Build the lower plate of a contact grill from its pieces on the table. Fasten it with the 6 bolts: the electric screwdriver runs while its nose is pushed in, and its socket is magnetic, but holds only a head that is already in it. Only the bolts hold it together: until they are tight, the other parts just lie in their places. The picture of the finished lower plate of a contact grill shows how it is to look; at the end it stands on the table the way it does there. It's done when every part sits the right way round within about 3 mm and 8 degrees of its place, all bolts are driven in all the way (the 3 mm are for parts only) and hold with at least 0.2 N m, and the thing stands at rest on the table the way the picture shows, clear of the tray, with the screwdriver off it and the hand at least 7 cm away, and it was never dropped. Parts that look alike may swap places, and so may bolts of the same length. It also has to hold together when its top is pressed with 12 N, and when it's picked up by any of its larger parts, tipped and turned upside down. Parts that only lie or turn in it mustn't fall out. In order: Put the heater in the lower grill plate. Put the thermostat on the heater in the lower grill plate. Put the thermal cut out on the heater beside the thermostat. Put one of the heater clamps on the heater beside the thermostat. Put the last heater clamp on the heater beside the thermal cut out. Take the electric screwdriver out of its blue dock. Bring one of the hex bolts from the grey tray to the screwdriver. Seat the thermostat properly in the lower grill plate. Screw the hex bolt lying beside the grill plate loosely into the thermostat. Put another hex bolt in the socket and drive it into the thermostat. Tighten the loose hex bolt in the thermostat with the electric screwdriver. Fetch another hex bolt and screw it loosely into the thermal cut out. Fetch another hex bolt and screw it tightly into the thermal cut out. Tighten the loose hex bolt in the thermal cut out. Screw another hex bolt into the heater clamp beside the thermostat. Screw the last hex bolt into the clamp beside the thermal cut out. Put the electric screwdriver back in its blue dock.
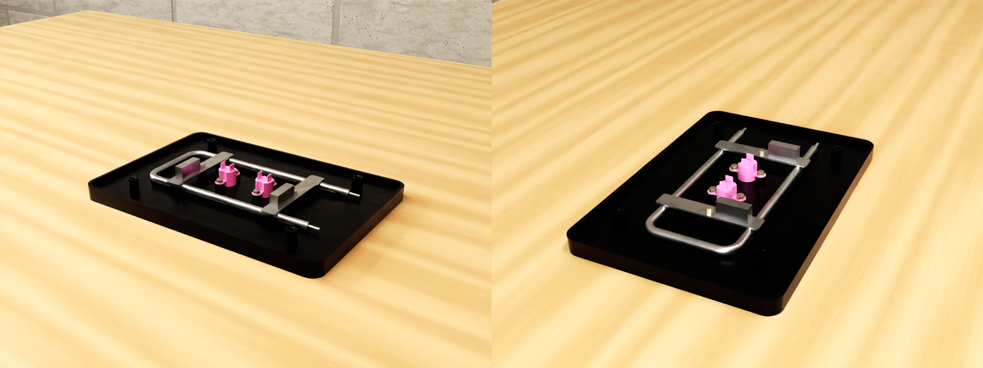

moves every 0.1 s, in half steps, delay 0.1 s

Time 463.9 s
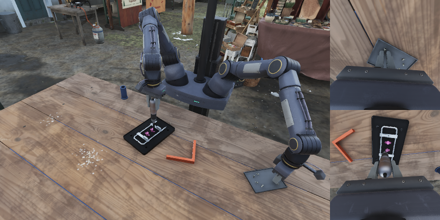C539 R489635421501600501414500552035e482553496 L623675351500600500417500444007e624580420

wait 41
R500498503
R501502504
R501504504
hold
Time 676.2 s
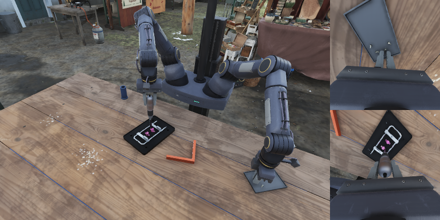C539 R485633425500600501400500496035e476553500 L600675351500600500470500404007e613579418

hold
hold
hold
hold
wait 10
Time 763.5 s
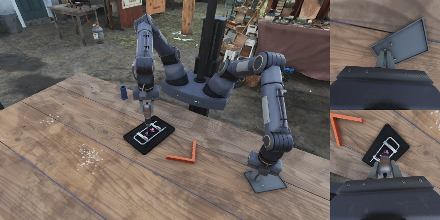C539 R482636413501600501400501496035e477560490 L601676354500600501591500459007e607575420

R500500503
R503500503
hold
hold
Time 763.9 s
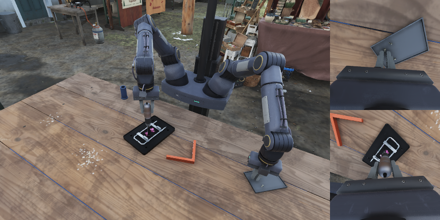C539 R482636413500600501400500496035e477560490 L601676354500600500591500459007e607575420

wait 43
R500502503
R501504502
R501506502
R500506503
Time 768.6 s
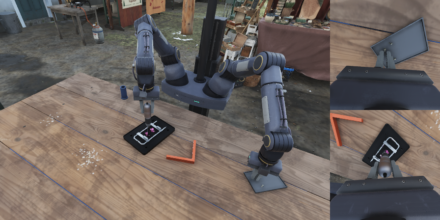C539 R483636413500600501400500496035e477560490 L601676354500600500591500459007e607575420

R500506503
hold
hold
hold
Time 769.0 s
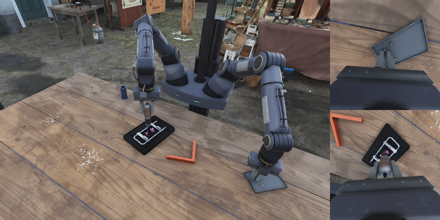C539 R483636413500600501400500496035e477560490 L601676354500600500591500459007e607575420

hold
hold
hold
hold
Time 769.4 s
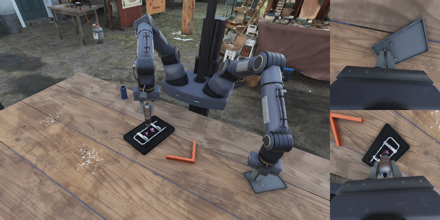C539 R483636413500600501400500496035e477560490 L601676354500600500591500459007e607575420

R498500501
R498496501
R497496503
hold
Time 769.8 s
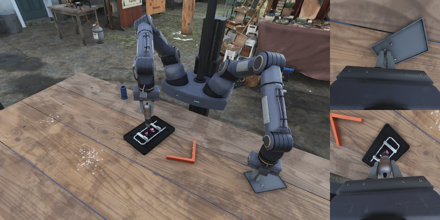C539 R482636413500600501400500496035e477560490 L601676354500600501591500459007e607575420

R500498503
hold
hold
hold
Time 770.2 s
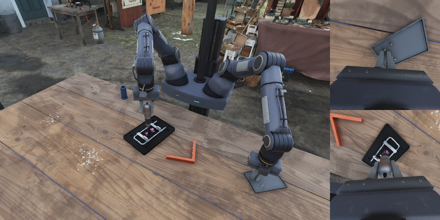C539 R482636413500600501400500496035e477560490 L601676354500600500591500459007e607575420

hold
hold
hold
hold
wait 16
